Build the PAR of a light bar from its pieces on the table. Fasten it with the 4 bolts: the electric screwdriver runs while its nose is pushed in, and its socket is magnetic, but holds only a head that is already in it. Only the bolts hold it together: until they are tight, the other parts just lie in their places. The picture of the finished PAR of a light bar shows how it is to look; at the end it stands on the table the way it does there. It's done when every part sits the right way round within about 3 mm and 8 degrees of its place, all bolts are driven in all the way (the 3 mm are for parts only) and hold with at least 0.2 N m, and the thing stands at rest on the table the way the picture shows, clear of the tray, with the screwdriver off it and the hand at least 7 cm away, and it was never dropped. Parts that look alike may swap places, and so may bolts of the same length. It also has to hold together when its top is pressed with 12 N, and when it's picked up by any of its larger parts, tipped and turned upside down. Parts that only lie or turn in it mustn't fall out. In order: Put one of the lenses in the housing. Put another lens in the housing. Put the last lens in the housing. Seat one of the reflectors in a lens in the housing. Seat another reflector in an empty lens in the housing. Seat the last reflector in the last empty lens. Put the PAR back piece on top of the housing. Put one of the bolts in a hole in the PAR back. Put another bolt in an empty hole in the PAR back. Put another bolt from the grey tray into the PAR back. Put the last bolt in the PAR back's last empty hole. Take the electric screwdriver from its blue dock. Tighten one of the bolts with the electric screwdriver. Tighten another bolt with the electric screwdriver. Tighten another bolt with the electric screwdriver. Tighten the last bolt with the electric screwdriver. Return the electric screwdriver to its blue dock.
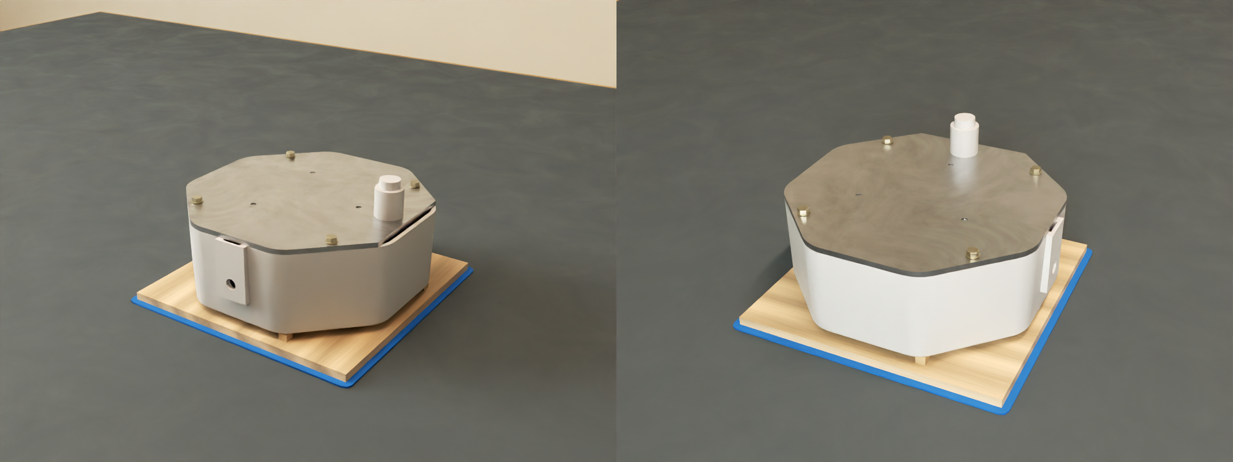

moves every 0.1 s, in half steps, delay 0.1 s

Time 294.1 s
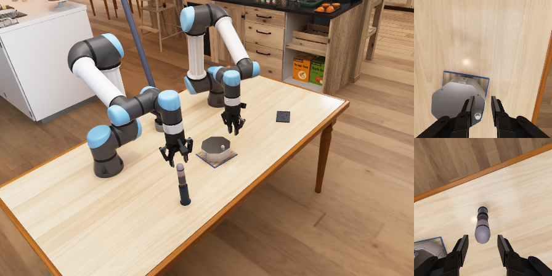C535 R454715518500600500410500456050 L518738603498600495572498431029

L582492565498522503500
L582494565498520503500
L579492562498520503500
L580494561500522504496
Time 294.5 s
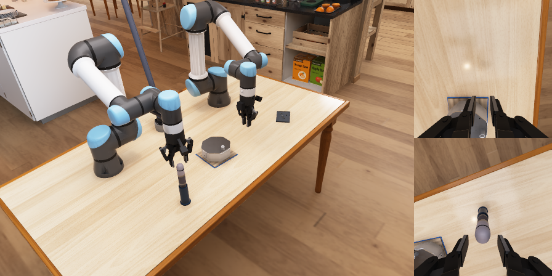C535 R454715518500600500410500456050 L533736616495600493562498422025

L578500560500522504500
L579504562500520504500
L576506563498520503500
L578508564498522503496
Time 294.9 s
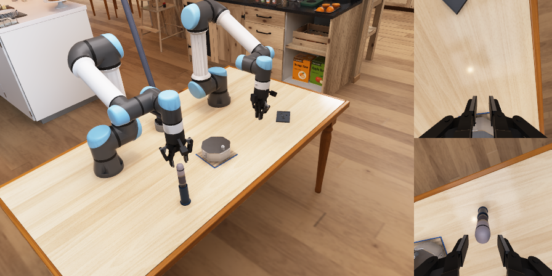C535 R454715518500600500410500456050 L553737632490599492547498412021

L580510565500522504500
L580510565500520504500
L577510566500520504500
L577512566501522503500
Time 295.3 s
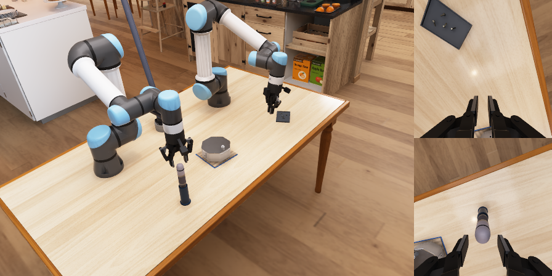C535 R454715518500600500410500456050 L568738644486599492534497406017

L578518564502522504500
L581522563501520505503
L581528563501520505500
L577530561500522504494
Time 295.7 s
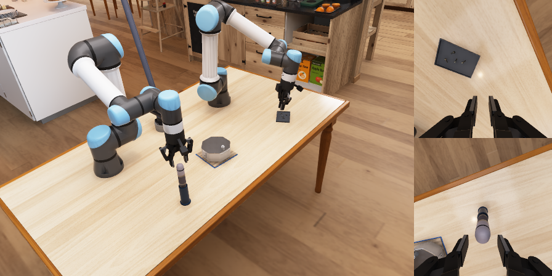C535 R454715518500600500410500456050 L588743661480598495516498401019

L568536561500522504500
L563544557502520504500
L556552551502518504500
L545550537501516503500
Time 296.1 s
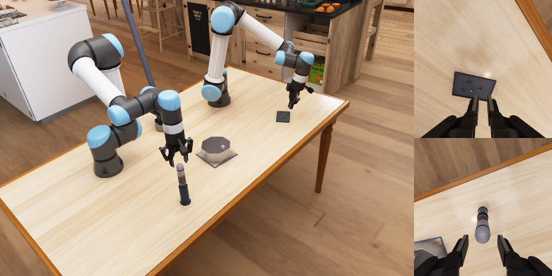C535 R454715518500600500410500456050 L601751672476597498502499400014

L531542526502512501500
L518528513502508501500
L509512505
hold
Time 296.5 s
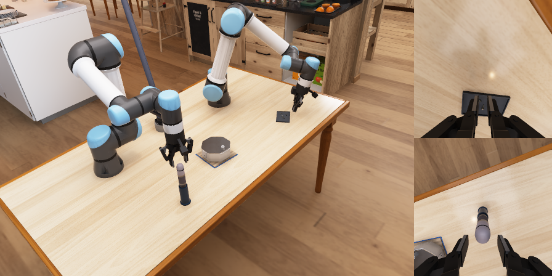C535 R454715518500600500410500456050 L607759678474597500494499400014

hold
hold
hold
hold
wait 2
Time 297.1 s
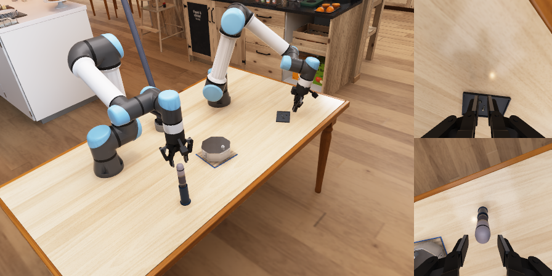C535 R454715518500600500410500456050 L607759678474597501494499400014

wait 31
L495502501500496507500
L488502504501490514500
L486504508500486523500
L482506510500484531500
L478506513499482532500
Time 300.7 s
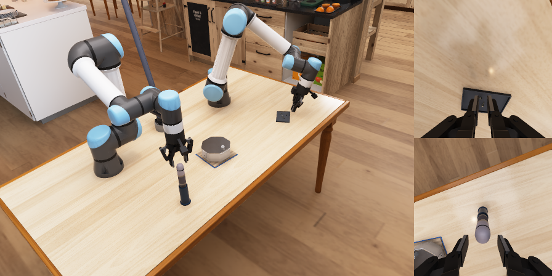C535 R454715518500600500410500456050 L604760679462593498502499400014

L478504513497480531500
L479506511496482533500
L481506512496482533500
L481506512495482532500
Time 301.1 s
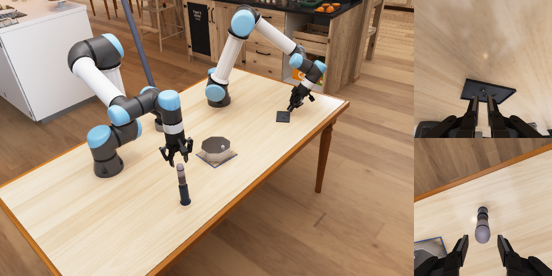C535 R454715518500600500410500456050 L600761681444583491514499401014

L482506510492482533500
L482506510492480533500
L482504510492480533500
L481504512490482531500
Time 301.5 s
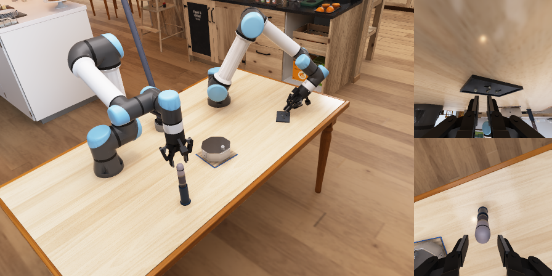C535 R454715518500600500410500456050 L595763684427564476531499405014

L482506510489484529500
L486504508491486523500
L491502506492490516500
L495500504496494510500
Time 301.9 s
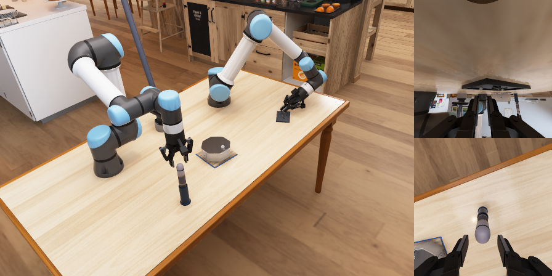C535 R454715518500600500410500456050 L592764686420547463541499409014

hold
hold
hold
hold
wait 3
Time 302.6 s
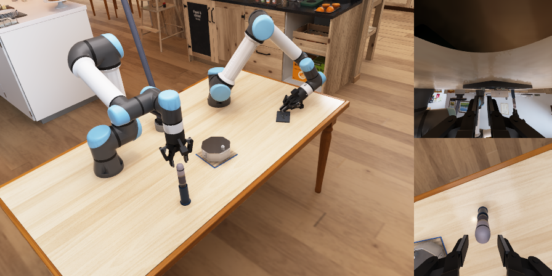C535 R454715518500600500410500456050 L591764686419545461543500410014

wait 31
L500502500
L499506497
L499512497497502501500
L500516500
L500518500500500500500
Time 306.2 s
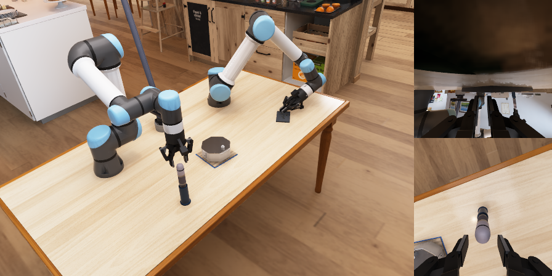C535 R454715518500600500410500456050 L591766686419544462542499409014

L498512499
L497508498
hold
hold
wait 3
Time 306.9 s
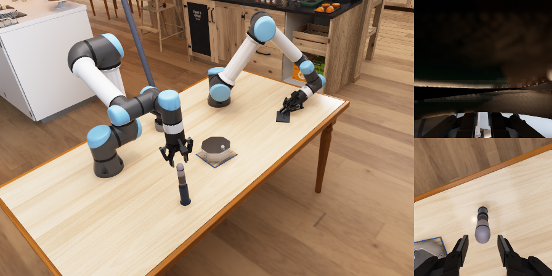C535 R454715518500600500410500456050 L591767686419544462542499409014

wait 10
L498506499500500500485
hold
hold
L498506499499500497500
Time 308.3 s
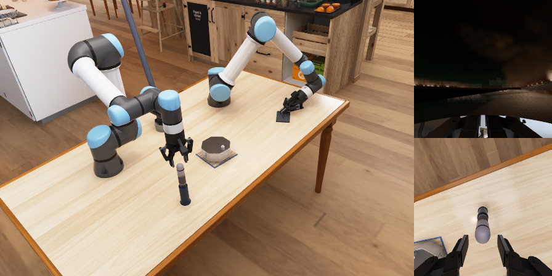C535 R454715518500600500410500456050 L591767686419544462542500409006

hold
hold
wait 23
L497498498
L496482495
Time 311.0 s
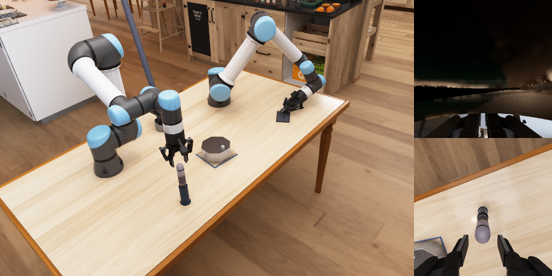C535 R454715518500600500410500456050 L591767686419544462542499409006

L483462485502502492500
L463446473508506484500
L442446460511508478500
R500500500 L428456453509510477500
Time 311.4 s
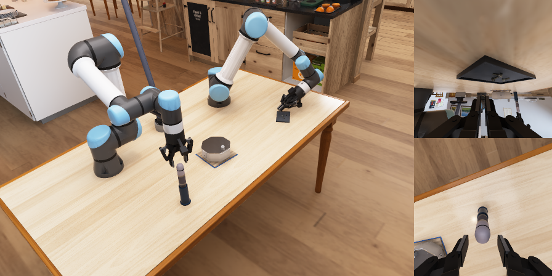C535 R454715518500600500410500456050 L585758681422552466540499408006

L419466448507510476500
L417472444508510475500
L416476442509510473500
L417482444509510473500
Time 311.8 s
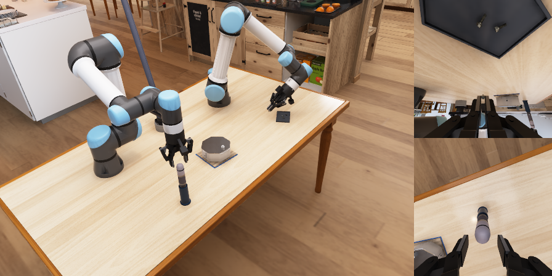C535 R454715518500600500410500456050 L565751667432570477531499405006

L419486448507508474500
L418490445507508474500
L420490444506508475500
L419490441504510474500
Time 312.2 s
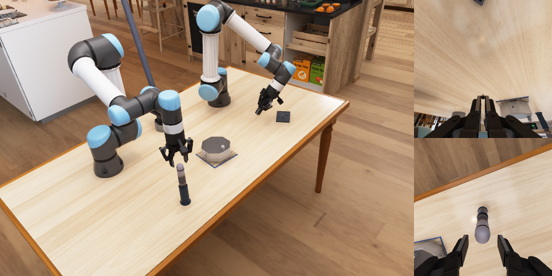C535 R454715518500600500410500456050 L547748655446583487524500403006

L421492442504510474500
L418494443504508474500
L416494442502508473500
L419494441502510473500
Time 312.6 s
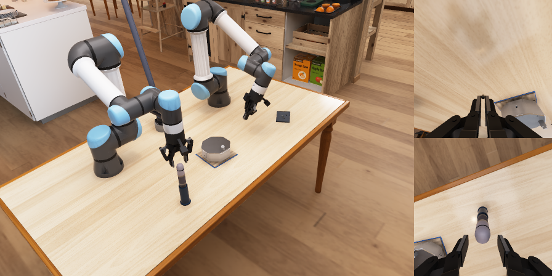C535 R454715518500600500410500456050 L529746642463593493516500401006

L417494440502510473500
L418498443501508475500
L418500443501508475500
L415500439501510475500
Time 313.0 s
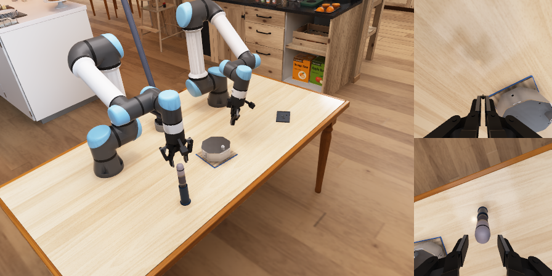C535 R454715518500600500410500456050 L510746629482598498509500400006

L414500438500510474500
L418502438500510474500
L418504438500510474500
L418504438500510474500
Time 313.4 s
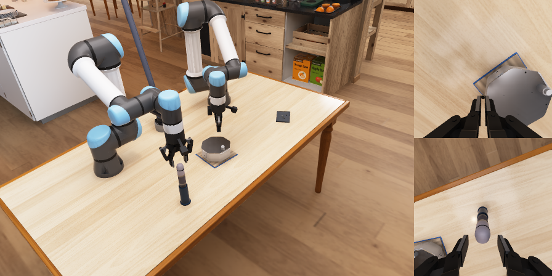C535 R454715518500600500410500456050 L493746617499600500502500400006

L422506440498510476500
L426512448497510477500
L436514456498508480500
L453512466498506485500
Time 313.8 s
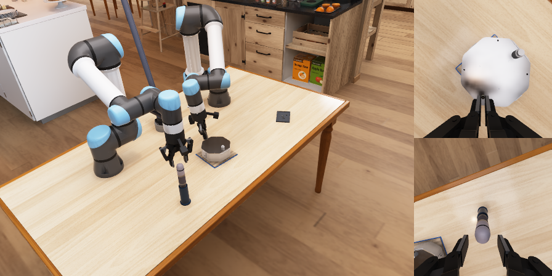C535 R454715518500600500410500456050 L475748604520598499495500400006

L473508479498504492500
L489504491
hold
hold
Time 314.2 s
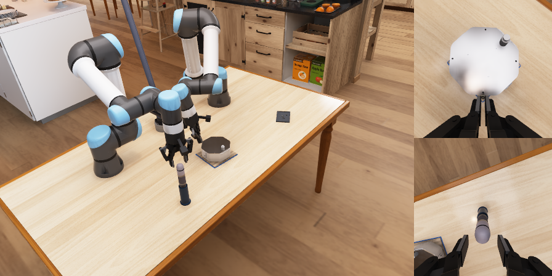C535 R454715518500600500410500456050 L471749601523597498493499400006

hold
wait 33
L500502500
L503508499
L505512499
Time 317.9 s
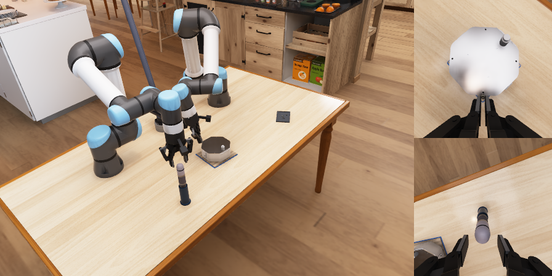C535 R454715518500600500410500456050 L471749601523597498493499400006

L503510499
L500506500
hold
hold
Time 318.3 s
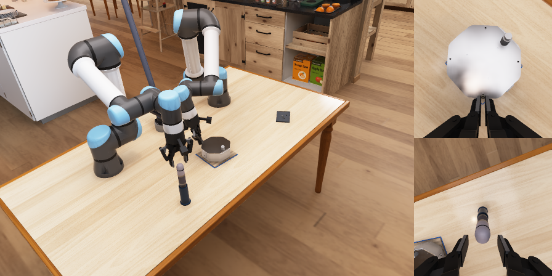C535 R454715518500600500410500456050 L472751601523597498493499400006

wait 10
L500502500
L500506500
L500506500
L500506500497500501500
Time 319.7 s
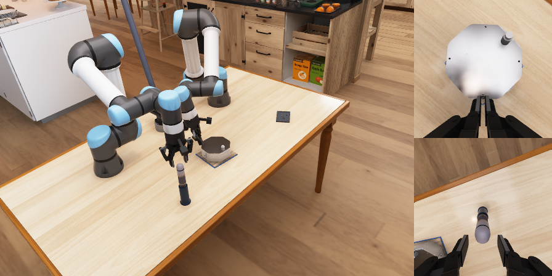C535 R454715518500600500410500456050 L472752601523597498493499400006

L500504500496500500500
L500502500
L500502500
hold
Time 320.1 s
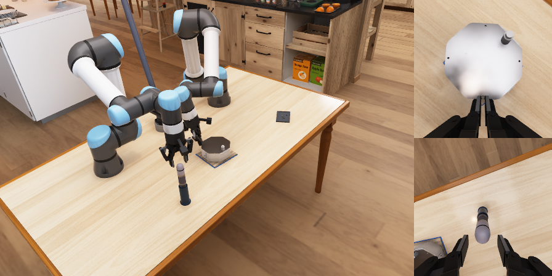C535 R454715518500600500410500456050 L472753601523597496493498400006

hold
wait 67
L500500500500500500514
L500500500500500500507
hold
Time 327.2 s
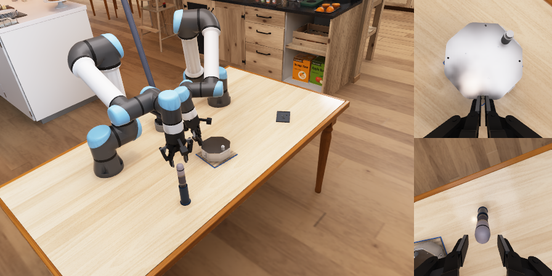C535 R454715518500600500410500456050 L472753601523597496493498400021

hold
L500498500
L502486501
L505468503499496502500
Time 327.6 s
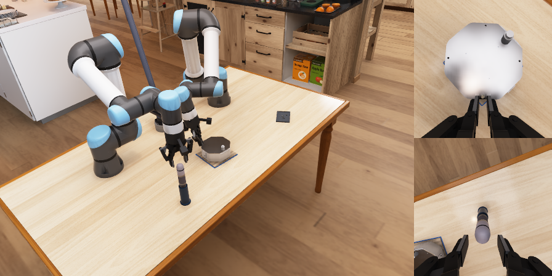C535 R454715518500600500410500456050 L472753601523597496493498400013

L522454514499484502500
L540452522501474503500
L551456529501468505500
L556462534501464505500
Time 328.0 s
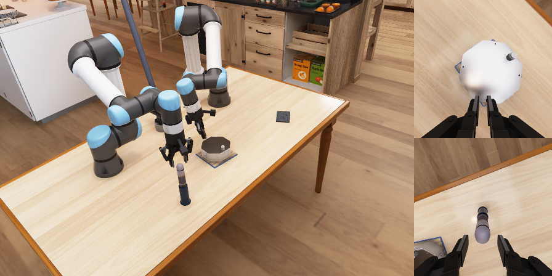C535 R454715518500600500410500456050 L480742605521598499511497401013

L562470536501464503500
L564478537501466503500
L565482540501464503500
L562484540501464503500
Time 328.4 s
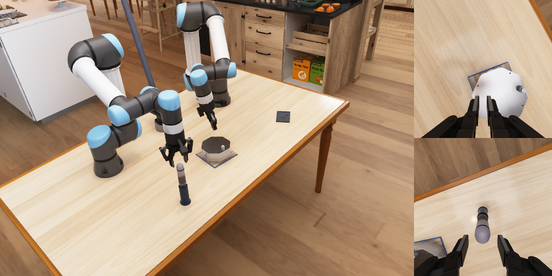C535 R454715518500600500410500456050 L494736614517598504537497407013

L565486540500464504500
L568490539500466504500
L568492539501466503500
L565492540499466502500
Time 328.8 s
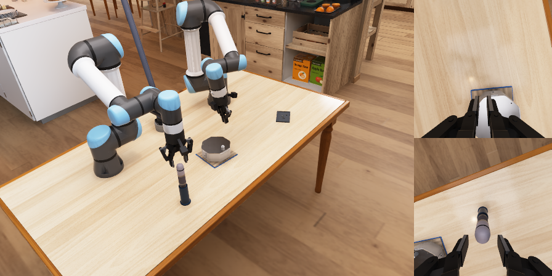C535 R454715518500600500410500456050 L508734623512599507561498421013

L563494539499464502500
L565496540499464502500
L567498541499466502500
L567500541499466502500
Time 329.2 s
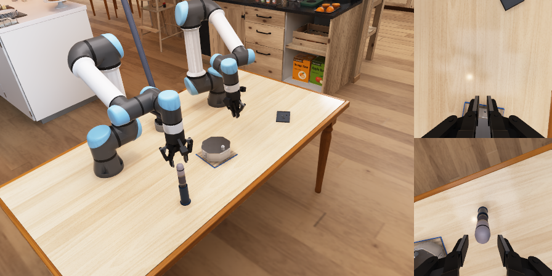C535 R454715518500600500410500456050 L523733632508599508580499440013

L568502539499464502500
L569502537498464499500
L568506539498466499500
L571508541497466501500
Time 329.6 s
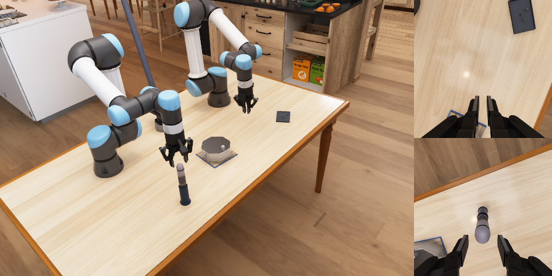C535 R454715518500600500410500456050 L536733640504600508592499460013

L569510540497464501500
L569512537498464499500
L567514536498466499500
L566516538498466499500
